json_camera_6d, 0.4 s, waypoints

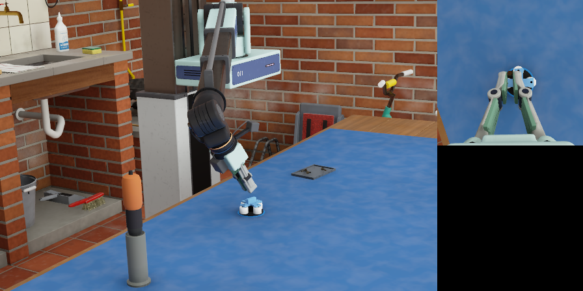R 73 98 1810, 44 70 55, 60 22 -77, 8. Base. Camera 1379, -4 -97 -25
{"arm": {"position": [0.073, 0.098, 1.810], "rotation": [0.663, -0.673, 0.327, 0.604, 0.223, -0.765], "gripper": 0.008}, "base": [0.000, 0.000, 0.000]}

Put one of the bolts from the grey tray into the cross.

{"arm": {"position": [0.048, 0.126, 1.781], "rotation": [0.681, -0.720, 0.134, 0.510, 0.335, -0.792], "gripper": 0.000}, "base": [0.000, 0.001, 0.000]}
